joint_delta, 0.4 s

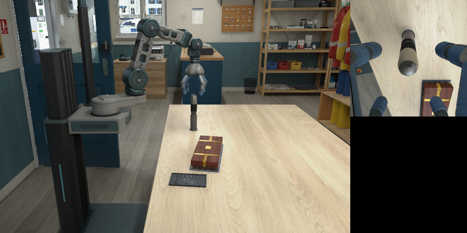R joints -27 0 11 105 10 67 75, 526 204 999, -2 -9 -100, 54 -84 6, 110, tips 0 -64 157, 64 0 158, 0 65 158, -64 0 158. Torso joints 588. Base. Camera 430 -1495 1374, -1 95 -30, 100 1 -1

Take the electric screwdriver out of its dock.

R499509546565470390526501t500500500i501500500m500500500r499500500
